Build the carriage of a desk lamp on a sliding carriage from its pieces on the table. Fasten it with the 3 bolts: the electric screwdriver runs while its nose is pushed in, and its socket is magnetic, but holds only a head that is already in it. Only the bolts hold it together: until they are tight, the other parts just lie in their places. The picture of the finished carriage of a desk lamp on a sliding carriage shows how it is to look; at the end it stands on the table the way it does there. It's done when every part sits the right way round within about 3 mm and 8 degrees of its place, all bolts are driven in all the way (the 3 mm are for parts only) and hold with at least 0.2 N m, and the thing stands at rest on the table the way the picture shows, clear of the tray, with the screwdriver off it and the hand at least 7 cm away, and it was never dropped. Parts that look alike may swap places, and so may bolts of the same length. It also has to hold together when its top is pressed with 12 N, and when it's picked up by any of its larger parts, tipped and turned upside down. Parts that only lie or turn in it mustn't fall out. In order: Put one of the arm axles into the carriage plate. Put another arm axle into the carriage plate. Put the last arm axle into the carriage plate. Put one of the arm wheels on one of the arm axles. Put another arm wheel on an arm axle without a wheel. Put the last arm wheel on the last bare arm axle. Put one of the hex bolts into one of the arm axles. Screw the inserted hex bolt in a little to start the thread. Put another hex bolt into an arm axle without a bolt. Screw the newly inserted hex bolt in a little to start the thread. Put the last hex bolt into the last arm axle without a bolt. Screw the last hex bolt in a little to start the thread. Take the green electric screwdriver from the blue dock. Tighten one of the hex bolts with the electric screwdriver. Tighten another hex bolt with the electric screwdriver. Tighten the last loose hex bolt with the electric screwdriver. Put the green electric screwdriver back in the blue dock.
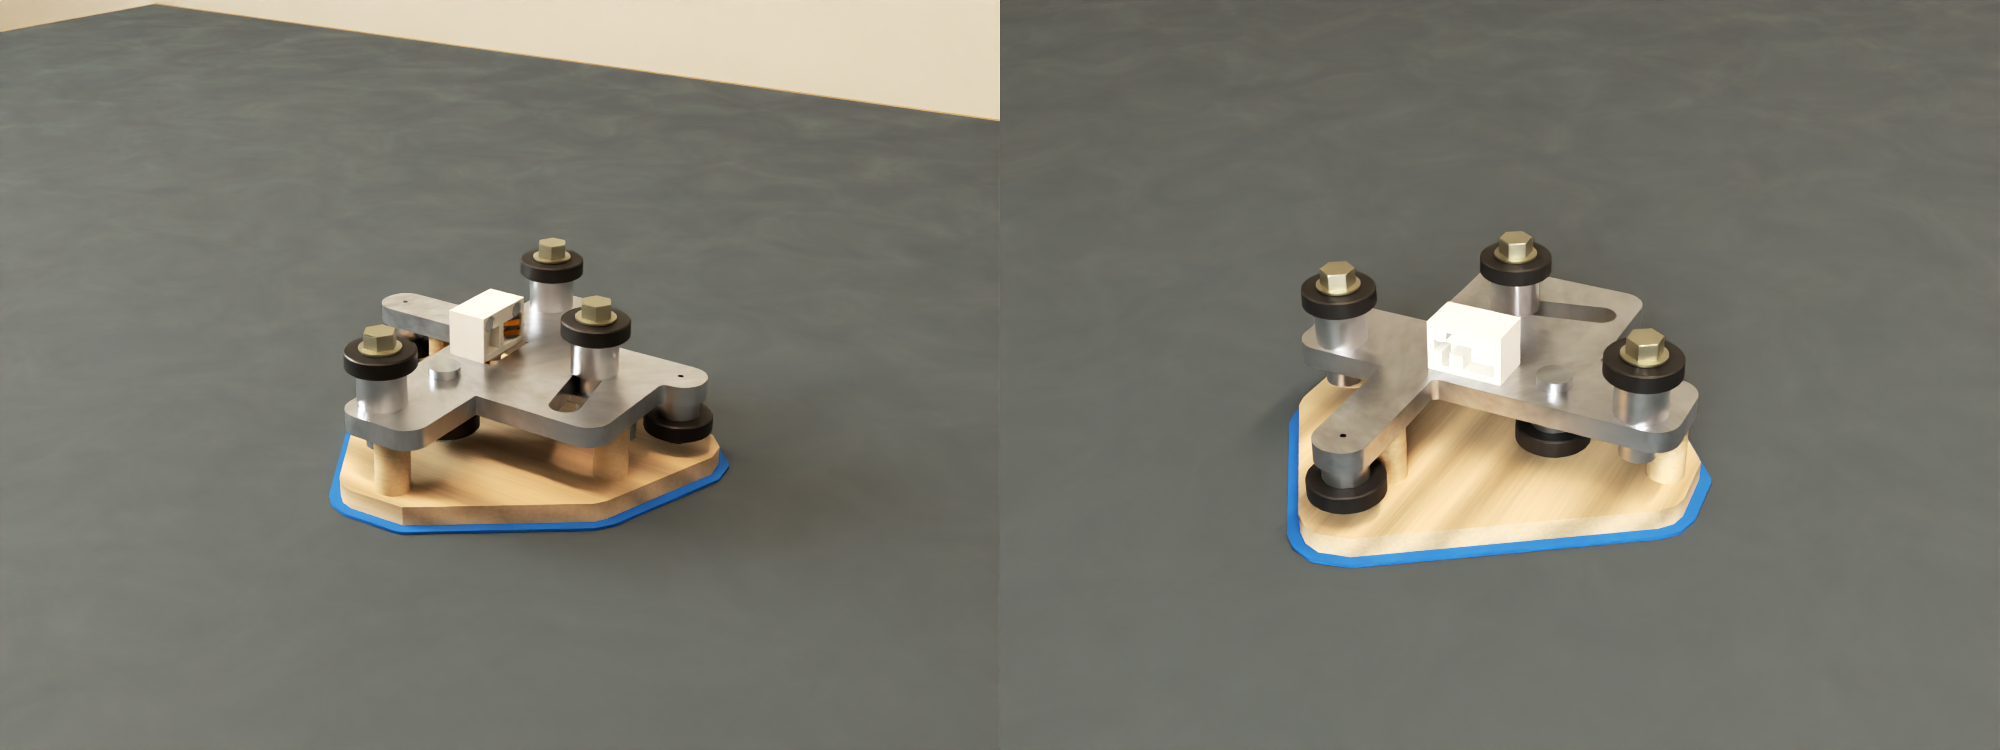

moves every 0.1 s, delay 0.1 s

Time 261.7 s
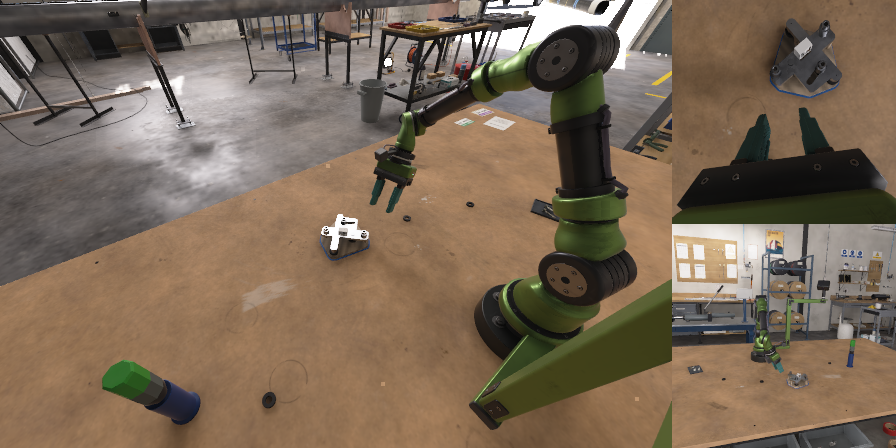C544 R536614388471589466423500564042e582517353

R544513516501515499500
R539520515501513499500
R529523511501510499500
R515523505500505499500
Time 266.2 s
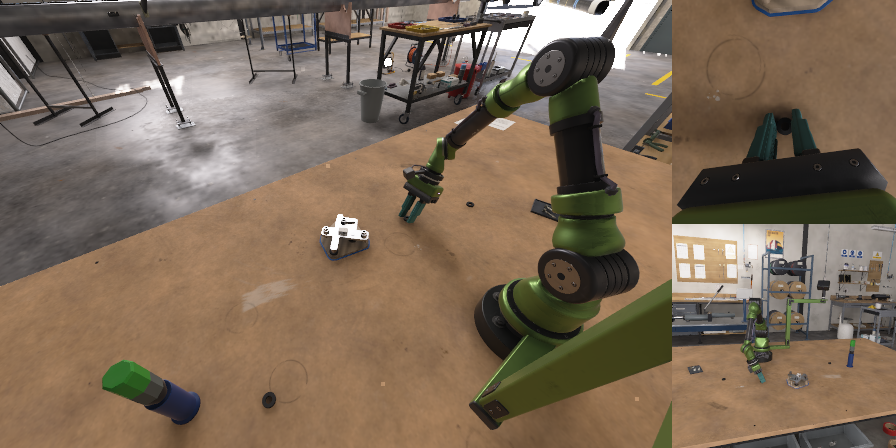C544 R556633396466591475440500580023e588521361

hold
hold
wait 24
R499497499
R496488497500500501500
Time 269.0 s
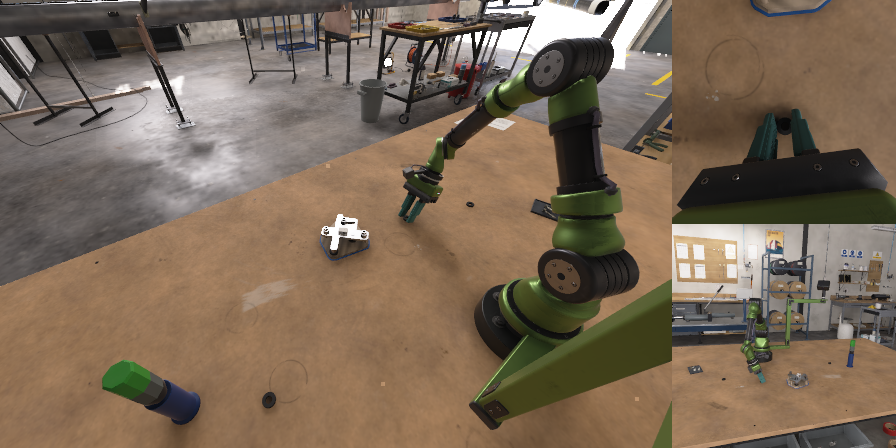C544 R556633396466591475440500580023e588522361

R490480493498501504500
R477476484494501508500
R466475476491502512500
R461478472490502514500
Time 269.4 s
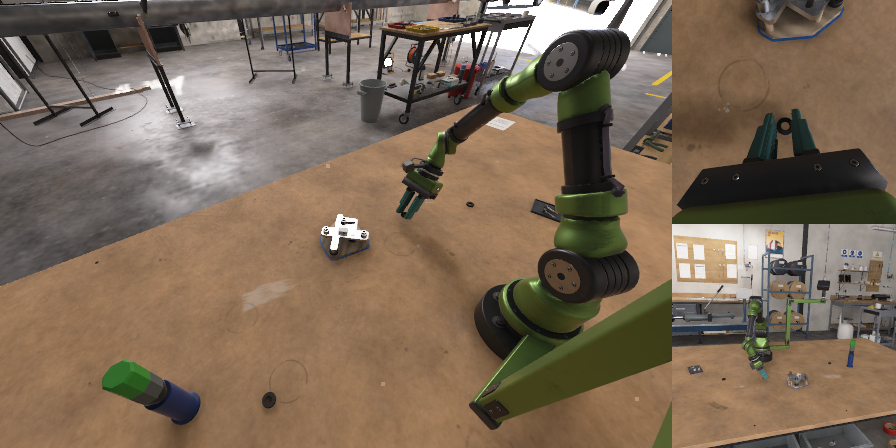C544 R551625393460587472441499581023e589518358

R460480471490502514500
R460482470490502514500
R465486473492502513500
R476495482494502510500
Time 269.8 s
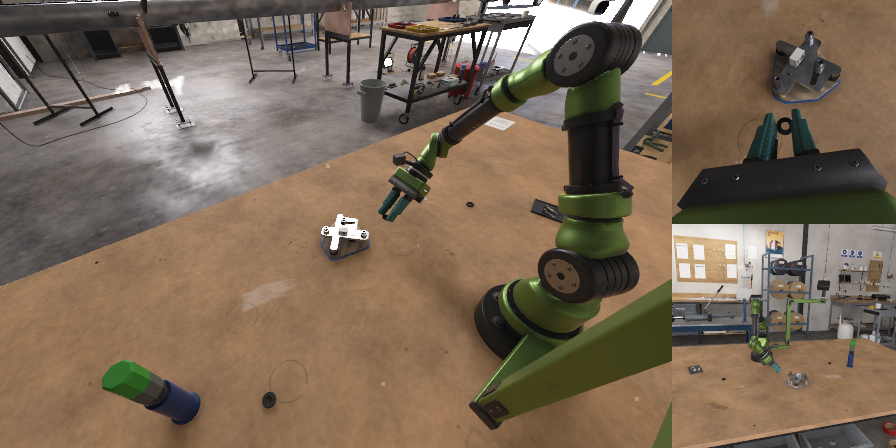C544 R534617380443573461444500583023e589517355

R486502490496501506500e503505508
R494503496
hold
hold
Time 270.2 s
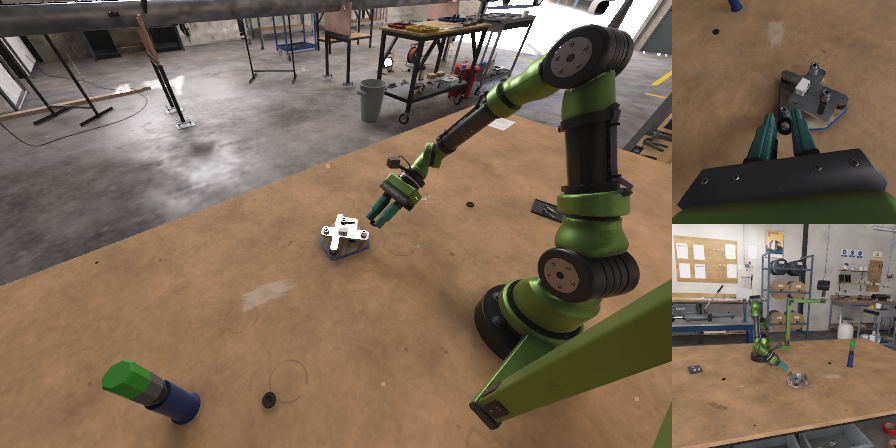C544 R526616374436564458445500584023e590518357

hold
R500500500
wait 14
R496501498
R491502495
R489503493
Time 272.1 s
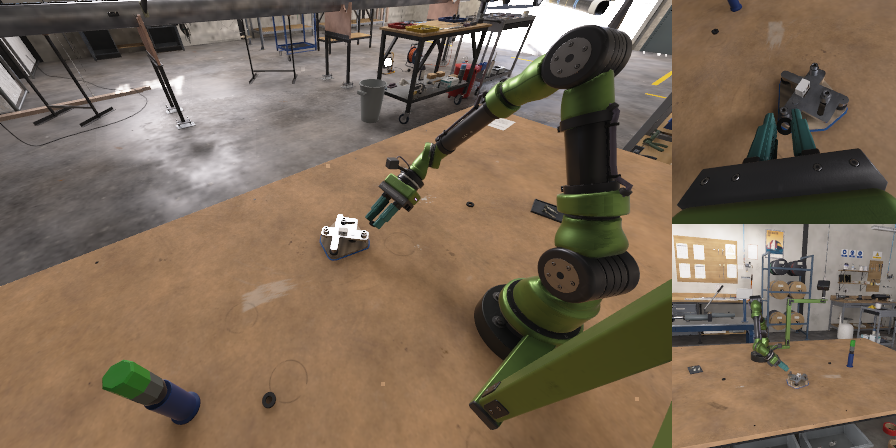C544 R525616374436564458445500584023e589518357

R490503493
R492503495
R494503496
R495503497
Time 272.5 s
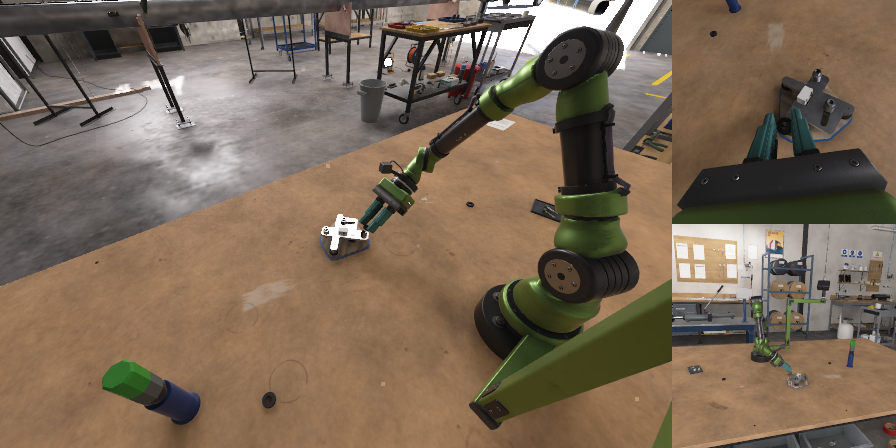C544 R521617371436564458445500584023e587519358

R495501498
R496500498
R496500498
R497501498503500496500
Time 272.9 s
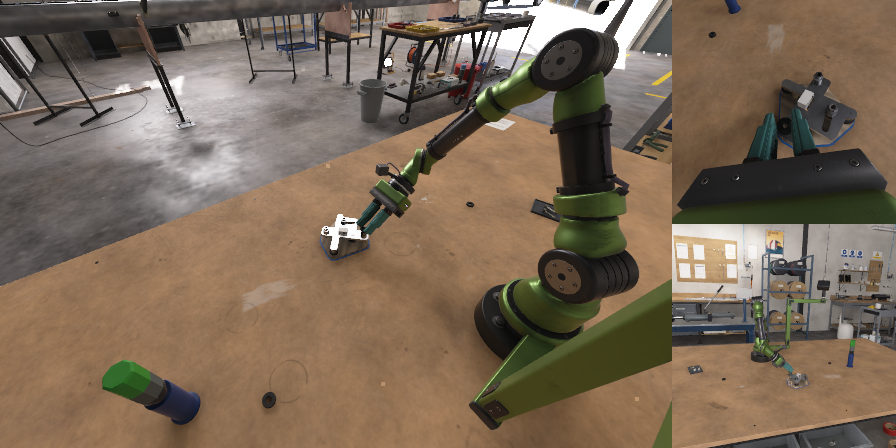C544 R519618370436564458445500584023e586519358

R497501499506500491500
R497502498510500483500
R497503497514500478500
R497503498514500480500
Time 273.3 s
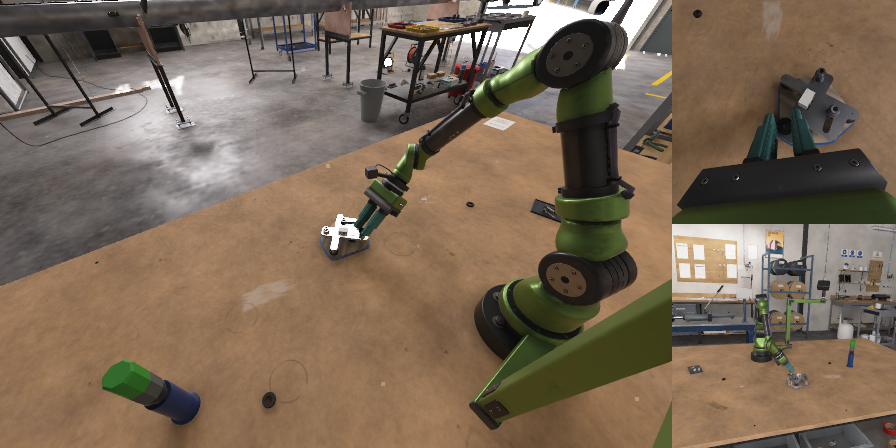C544 R518619369449579466445501584023e582516352

R497503499510500485500
R498502500505500492500
R500501500
hold
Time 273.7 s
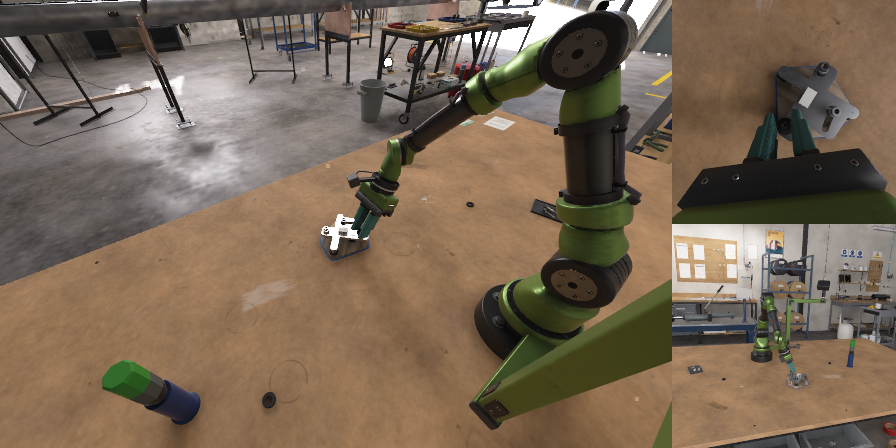C544 R517620369465591477445500583023e576513343

hold
hold
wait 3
R502501501
R503501502
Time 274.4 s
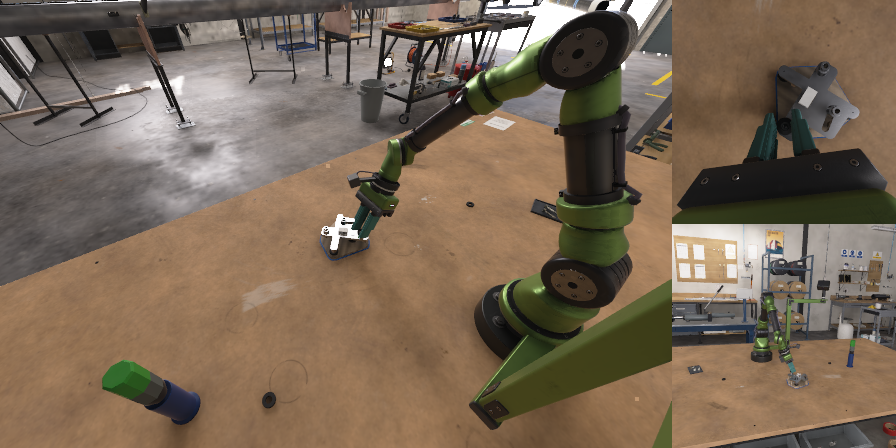C544 R517620369464590477445500583023e576513343

R504501502
R503501501
R501502501
hold
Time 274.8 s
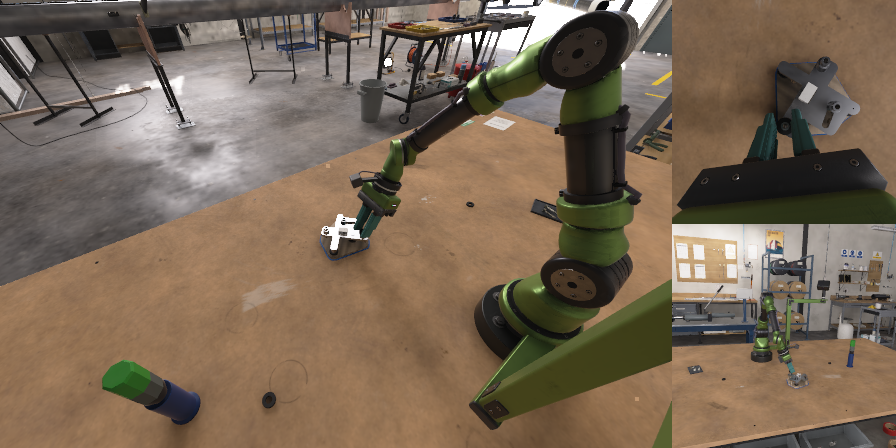C544 R519620369464590477445500583023e577513343

R500501500
hold
hold
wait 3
R500500500500500499515
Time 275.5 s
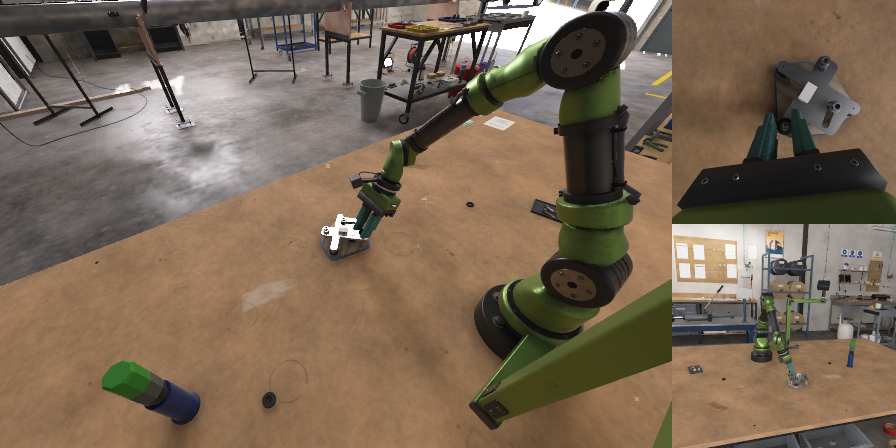C544 R519621369464590477445500583023e577513343

R500500500500500499510
R500500500500500500500
hold
hold
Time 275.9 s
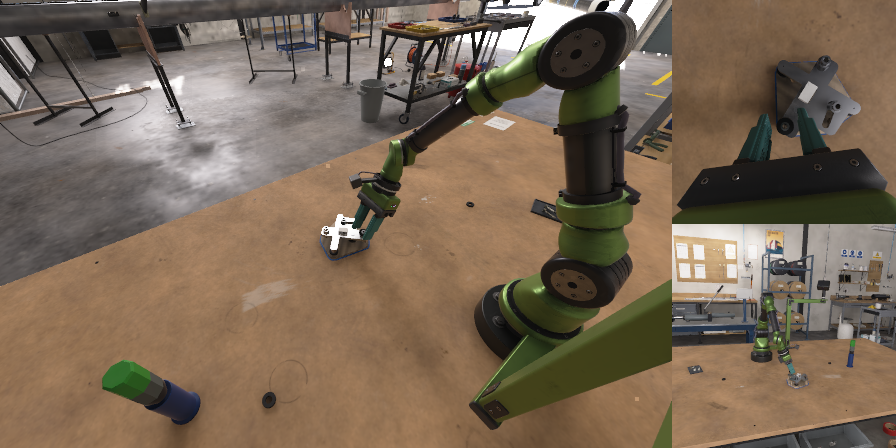C544 R519621369465591477445500583038e576513343

hold
R500497500
R500490500
R500484500
